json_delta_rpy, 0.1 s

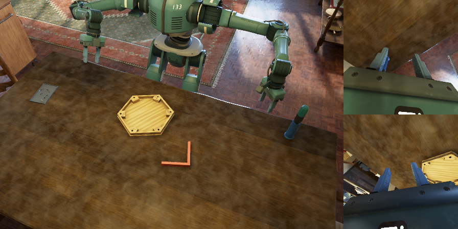R 429 -275 265, 50 0 -87, -75 50 -43, 50. L 360 587 232, 0 -1 -100, -77 -64 0, 60. Base. Camera 1258 502 1111, -59 -24 -77, -38 92 0

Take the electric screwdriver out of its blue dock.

{"left": {"position": {"x": -7.5, "y": 20.3, "z": 4.1}, "rotation": {"roll": 0.0, "pitch": 0.0, "yaw": 4.9}}}
